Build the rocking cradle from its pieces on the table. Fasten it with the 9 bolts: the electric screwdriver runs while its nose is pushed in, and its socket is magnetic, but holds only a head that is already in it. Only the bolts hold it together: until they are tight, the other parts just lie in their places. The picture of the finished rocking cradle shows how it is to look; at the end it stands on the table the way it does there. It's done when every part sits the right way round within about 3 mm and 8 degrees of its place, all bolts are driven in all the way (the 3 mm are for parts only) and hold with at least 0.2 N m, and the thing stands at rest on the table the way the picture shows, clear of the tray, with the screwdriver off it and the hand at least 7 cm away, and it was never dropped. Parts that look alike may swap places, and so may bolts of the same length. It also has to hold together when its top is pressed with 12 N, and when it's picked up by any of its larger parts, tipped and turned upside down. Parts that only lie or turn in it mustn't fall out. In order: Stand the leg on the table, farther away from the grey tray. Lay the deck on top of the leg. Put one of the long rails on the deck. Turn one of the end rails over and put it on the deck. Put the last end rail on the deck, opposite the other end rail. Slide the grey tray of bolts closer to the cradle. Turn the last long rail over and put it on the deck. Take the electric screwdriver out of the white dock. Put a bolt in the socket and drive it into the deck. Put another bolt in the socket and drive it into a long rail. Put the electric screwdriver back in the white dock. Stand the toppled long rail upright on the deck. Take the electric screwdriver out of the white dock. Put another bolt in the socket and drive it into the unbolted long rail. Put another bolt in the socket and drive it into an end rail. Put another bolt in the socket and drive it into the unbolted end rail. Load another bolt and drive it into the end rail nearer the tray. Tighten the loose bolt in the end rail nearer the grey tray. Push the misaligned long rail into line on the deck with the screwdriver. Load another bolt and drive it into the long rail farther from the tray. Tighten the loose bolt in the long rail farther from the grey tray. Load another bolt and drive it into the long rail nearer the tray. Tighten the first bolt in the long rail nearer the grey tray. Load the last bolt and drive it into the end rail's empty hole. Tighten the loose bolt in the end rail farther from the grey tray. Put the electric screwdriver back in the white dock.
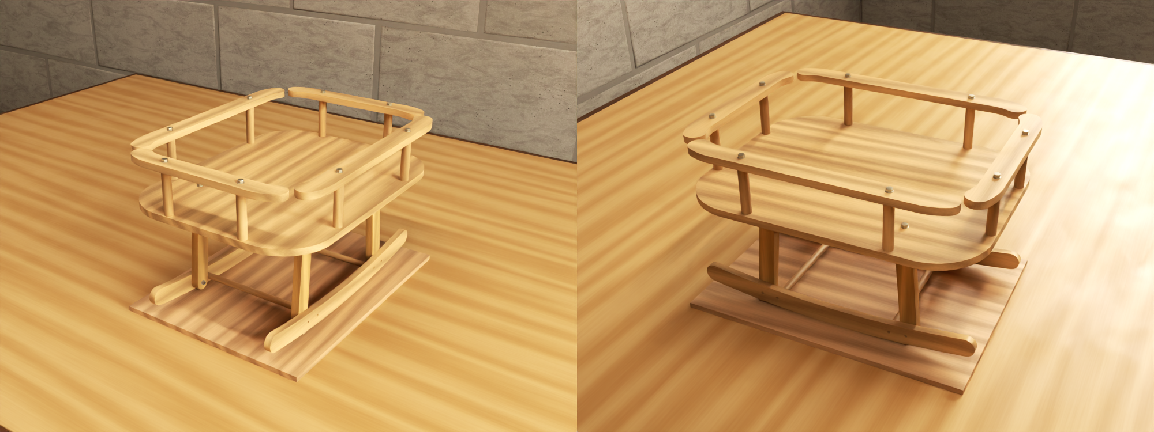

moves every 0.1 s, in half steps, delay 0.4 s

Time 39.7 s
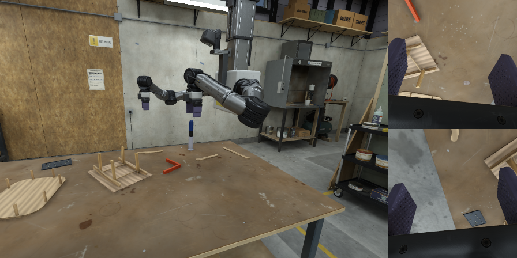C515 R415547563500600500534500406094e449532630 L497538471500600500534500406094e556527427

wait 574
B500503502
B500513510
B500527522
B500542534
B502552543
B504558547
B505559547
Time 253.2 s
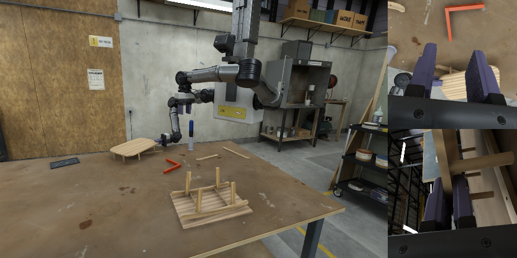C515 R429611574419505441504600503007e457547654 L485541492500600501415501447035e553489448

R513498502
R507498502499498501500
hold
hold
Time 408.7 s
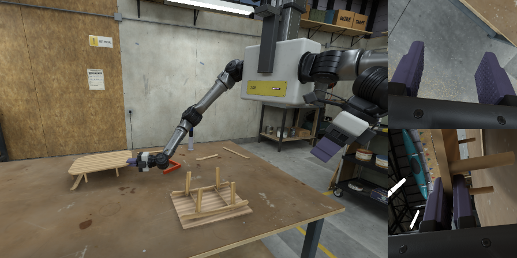C515 R410606473400505497505600500007e495551525 L576541354465590526566504575059e671480352

hold
hold
hold
hold
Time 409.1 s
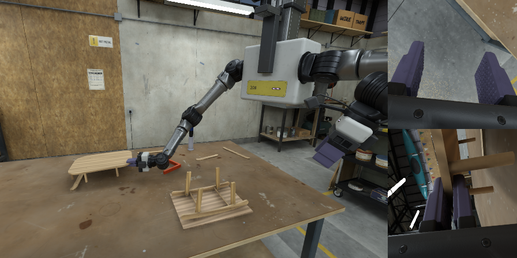C515 R410606473400505497505600500007e495551524 L577543353465590526561501579059e671480352

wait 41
R499506499
R499518499
R504520499501500501500 L500500500
R510518502
R514508506504500502500
R521498508
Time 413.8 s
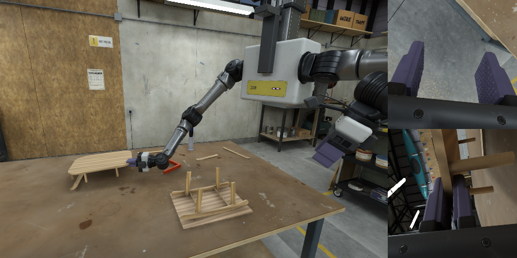C515 R410606473400505497505600500007e495552524 L576543353465590526561501579059e671480352

R527494508503500500500
R528494510
R528490507501500499500
R531488507
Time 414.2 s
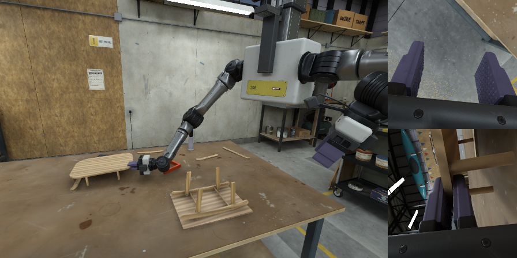C515 R412610473400506496506600501007e497553521 L576543353465590526561501579059e671480352

R535488506501500499500
R539490507
R544490509500498500500
R546492512
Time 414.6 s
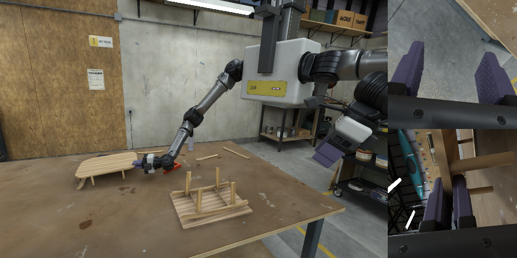C515 R418609475400508497508600503007e497554530 L576543353465590526561501579059e671480352

R549494515
R553496516
R556498516
R555500515
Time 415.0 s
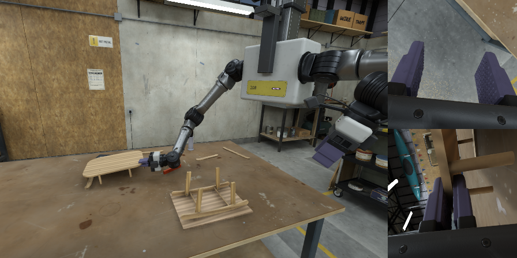C515 R427607477401511496510599503007e499554539 L576543353465590526561501579059e671480352

R553500514e512500525
R553500514501498501500
R553498514
R553498514
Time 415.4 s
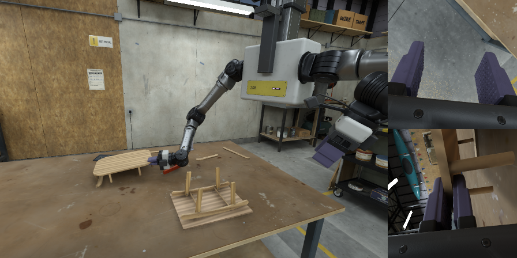C515 R438606480401511496511599503007e502555547 L576543353465590526561501579059e671480352

R553498514
R552498515
R542500513
R532500511
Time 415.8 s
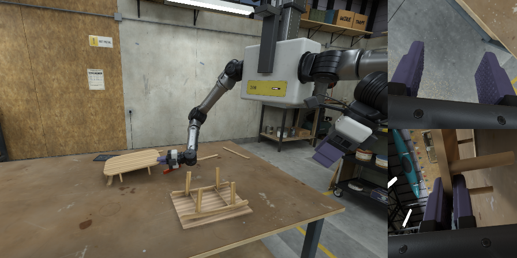C515 R450607483401511495511599504007e505556552 L576543353464590526561501579059e671480352

R518498505
hold
hold
hold
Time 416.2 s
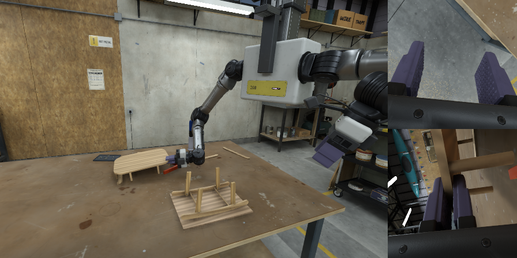C515 R461607486401511495511599504007e508557556 L576543354465590526561501579059e671480352

hold
hold
hold
hold
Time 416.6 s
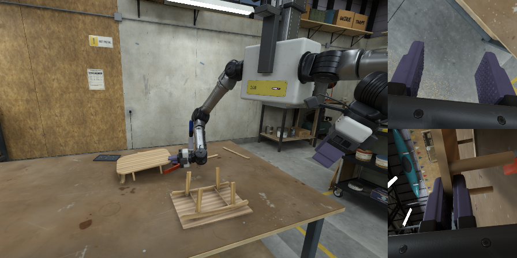C515 R463607487401511495511599504007e509557557 L576543353465590526561501579059e671480352

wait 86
R500494500 L500496500
R500484500e497480500 L500484500e500484500
R499466501e499462499 L500468500e499466499
R497452500e500450497 L497454500e499450499
R499444499e501444499 L499446499e499444499
R500440500e501440499 L500440500e499440499
R500440500e503436497 L500442500e499440499
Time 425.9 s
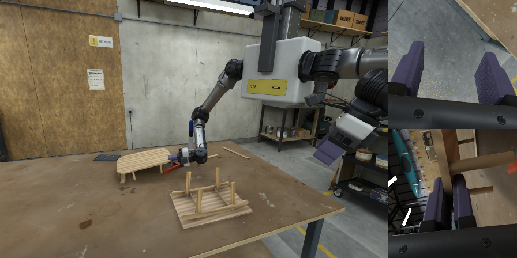C515 R464604487401512495512599504007e509556557 L577540354465590526561501579059e671479352

R499446501e506440495 L500448500e499446499
R499456501e509448495 L500460500e499458499
R500472500e510462493 L500476500
L500492500e499490499
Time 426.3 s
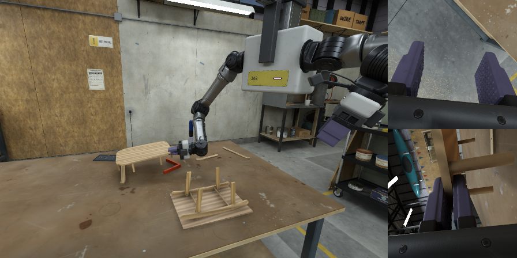C515 R464592487401512495512599503007e508545558 L576528354464590526561501579059e671467352

Re503496497
Le503512500
R499494501500500506500e501494499
L500500500e501506501
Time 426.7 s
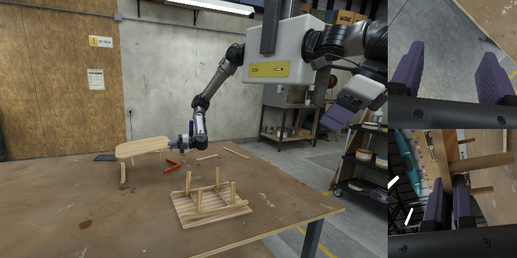C515 R463584487401512495511599504007e509535557 L576521353465590526561501579059e671457352

hold
hold
hold
R499498499
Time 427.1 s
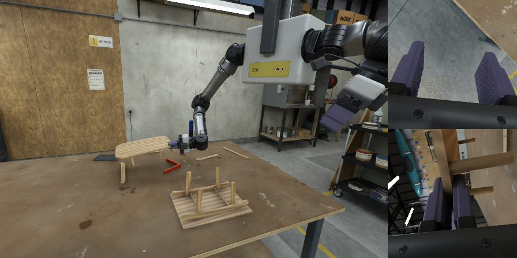C515 R463584487401511495511599503007e509535557 L576521354465590526561501579059e671458352

hold
hold
hold
hold
hold
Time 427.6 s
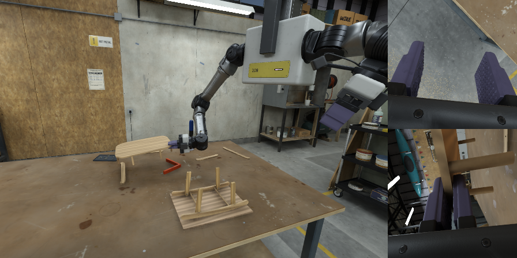C515 R464585487401511495511599503007e509535557 L576521353465590526561501579059e671458352

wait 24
R496492498503498503500
R490476493508498503500
R486458485517496504500
R481440477524492502500
R481434471530490500500
R489438470534488499500
R498448472533488497500
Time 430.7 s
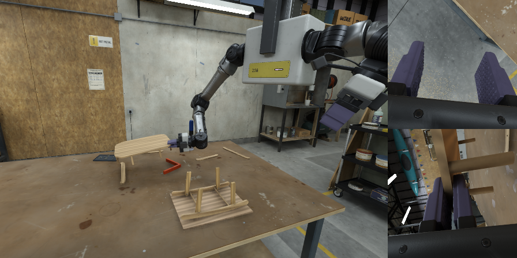C515 R463583486401512494512599506007e508535558 L577521354465590526561501579059e671458352

R504456475533488494500e469474499
R504460475531486493500
R505464473531486493500
R511470476530486491500
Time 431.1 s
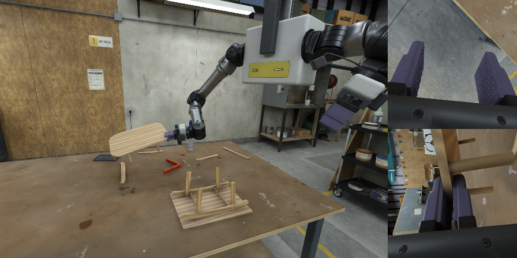C515 R460569479402518490514594531007e502530559 L576521353464590526561501579059e671458352

R515474478529486490500
R515476478529484490500
R515478478529484490500
R516480479529484490500
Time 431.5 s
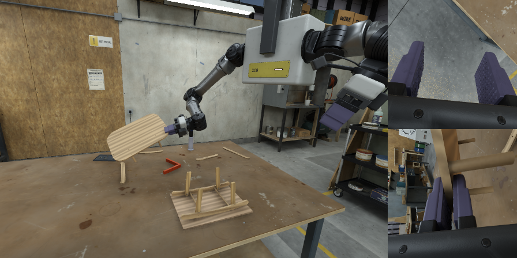C515 R461562475405528486517584551007e496524558 L576521353464590526561501579059e671458352

R518484481529482490500
R519486482527482491500
R520486484526480490500
R520488484526480490500
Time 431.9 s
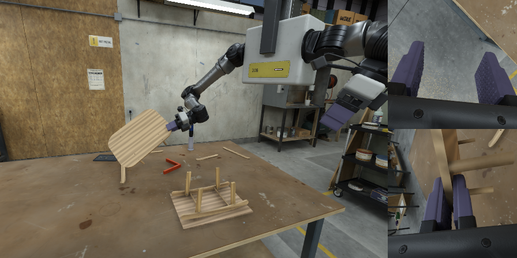C515 R465557470411542483518569570007e492521557 L576521353465590526561501579059e671458352

R520488484526478493500
R522488483524478494500
R525490483524478494500
R525492483524476494500
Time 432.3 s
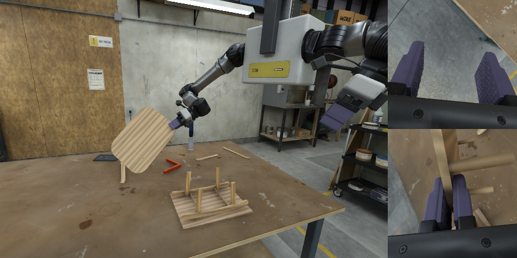C515 R470554466420557481513548587007e488519554 L576521353465590526561501579059e671458352

R526492484524474497500
R526492484523474498500e484484480
R527492486523472501500
R529494484524472502500
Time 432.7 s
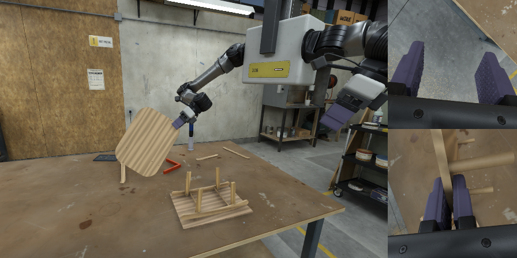C515 R474552463427565480502531595007e485516550 L576521353465590526561501579059e671458352

R532498484522472504500
R533498483520472506500
R532498487518472511500
R532496487518472513500
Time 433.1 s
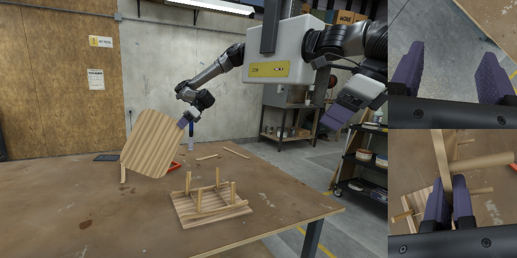C515 R481551459434572479481511597007e482513546 L576521353464590526561501579059e671458352

R530498486516470515500
R530500486515472516500
R532502487515474519500
R530502486515474522500
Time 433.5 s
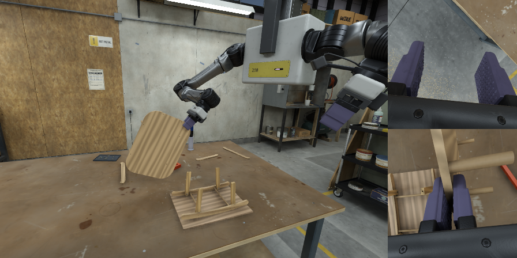C515 R487551456436574477463497593007e480513540 L576521353465590526561501579059e671458352

R529502484513474523500
R529504487512476525500
R530506489512478525500
R530506489512478527500
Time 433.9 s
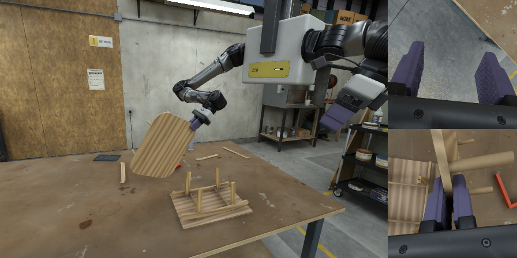C515 R495551453433569472444478580007e480513534 L576521354465590526561501579059e671458352

R529506487510480529500
R529508487510480529500
R529510490511482530500
R527510491510482532500
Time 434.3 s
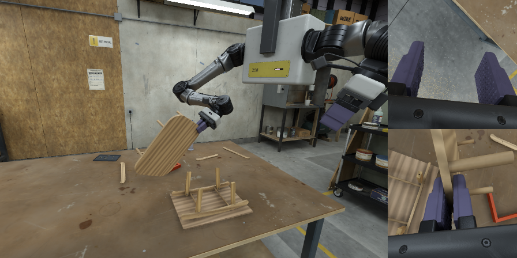C515 R501553450427559466436460566007e481514528 L576521354465590526561501579059e671458352

R530510491510482532500
R530512491510484532500e520522471
R530512491510486532500e528532483
R533514494511486533500e530534489
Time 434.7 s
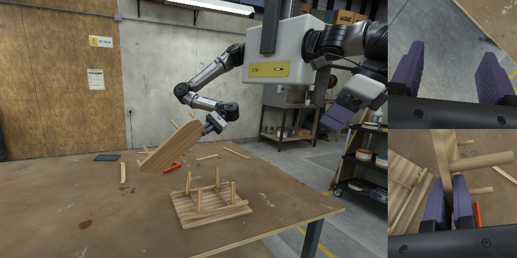C515 R507555448421546459439441552007e483516520 L576521353465590526561501579059e671458352

R534516496511488533500e533534489
R536520497511488533500e536536492
R538524497511488533500e538536495
R538530500513490532500e541536500
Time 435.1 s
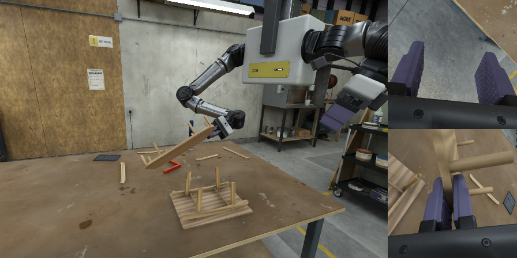C515 R514558446418531453449424539007e487520514 L576521354465590526561501579059e671458352

R538534500514492533500e546540506
R540538502516492532500e549544515
R542546505517490530500e554546521
R544554509519492529500e560546529
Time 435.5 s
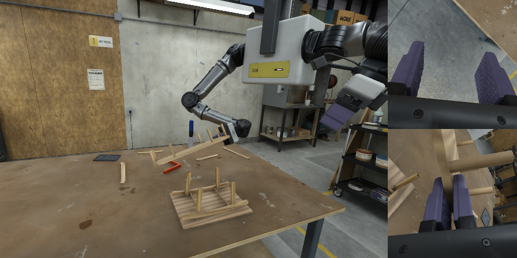C515 R522563445417516447466410527007e494528512 L576521354465590526561501579059e671458352

R545560516519494526500e566546540
R542560522517494522500e567542547
R529552517514496515500e552530536
R514544509505500509500
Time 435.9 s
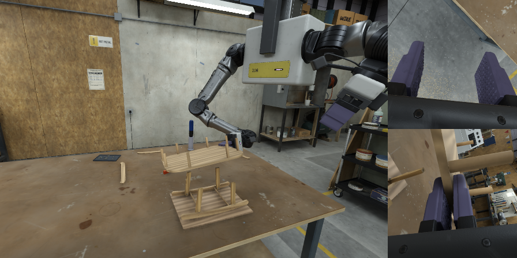C515 R530570445418505443483402515007e505537515 L576521353465590526561501579059e671458352

R504536502
R503528500
R500516500499500501500
hold
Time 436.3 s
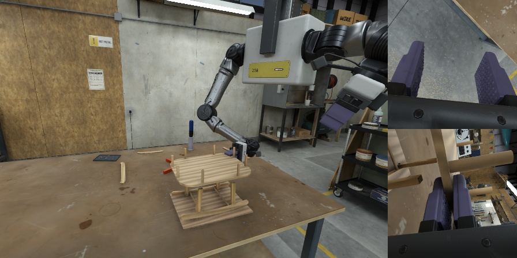C515 R538584449420501440499400499007e518545523 L576521354465590526561501579059e671458352

hold
hold
hold
R500498500496498504500
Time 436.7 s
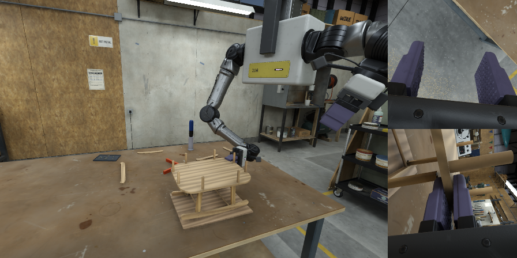C515 R539590449420501440499400499007e522547523 L576521354465590526561501579059e671458352

hold
hold
hold
hold
hold
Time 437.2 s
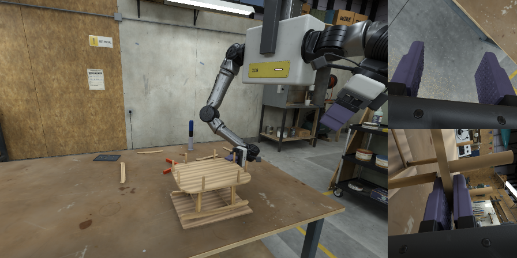C515 R539590449421500439500400500007e522547522 L576521353465590526561501579059e671458352

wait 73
R500506503
R500516508497498506500
R500518508
R498514504496498504500
R500506500
hold
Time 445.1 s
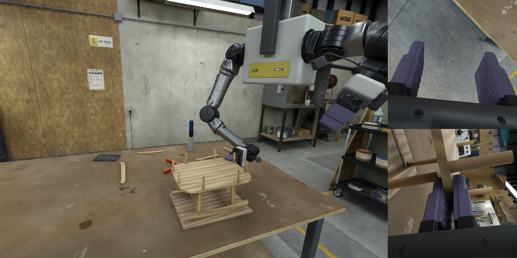C515 R539590449421500439500400500007e522547523 L576521353465590526561501579059e671458352

hold
hold
R497498500
hold
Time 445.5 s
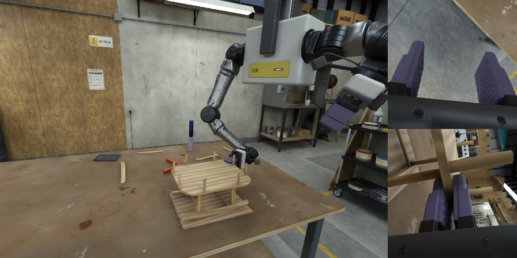C515 R539594451422498438501400501007e523548523 L576521354465590526561501579059e671458352

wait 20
R501500499
R501504499
R503506497
R501504499
R500502500
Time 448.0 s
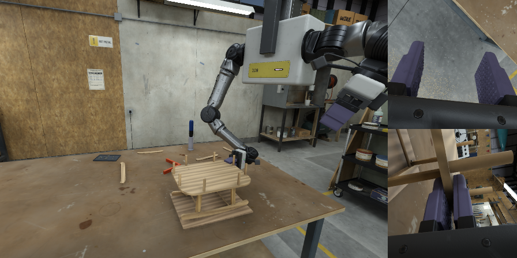C515 R539594451421498438501400501007e523548523 L576521353465590526561501579059e671458352

R499504501499498501500
hold
R500502500
R500502500499500501500
